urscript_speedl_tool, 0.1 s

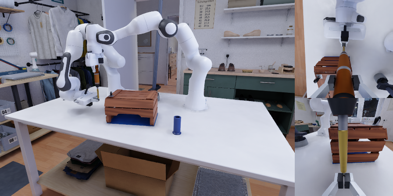R -360 372 1186, 97 12 -22, -22 0 -97, 2. L -349 160 1184, -2 100 0, 17 0 99, 31. Camera 468, 0 29 96, 100 1 0

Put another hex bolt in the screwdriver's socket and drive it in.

speedl(in_tool([-0.001, 0.000, 0.000, 0.00, 0.05, -0.04]), a=5) # right
rq_move(244) # right
speedl(in_tool([-0.001, -0.002, 0.025, 0.00, 0.00, 0.00]), a=5) # left
rq_move(255) # left
